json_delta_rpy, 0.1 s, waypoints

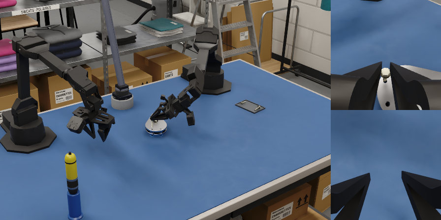R 418 -342 139, -8 16 -98, 91 41 -1, 40. L 311 -39 82, -50 -61 -62, -76 65 -1, 10. Camera 1790 -1032 1016, -73 52 -45, 58 82 1

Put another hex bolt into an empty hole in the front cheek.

{"right": {"position": {"x": 0.0, "y": 0.0, "z": 0.5}, "rotation": {"roll": -0.2, "pitch": -0.4, "yaw": 0.0}}, "left": {"position": {"x": 0.0, "y": 0.0, "z": -6.0}, "rotation": {"roll": 0.9, "pitch": -0.2, "yaw": 0.0}, "grip": 0.09}}
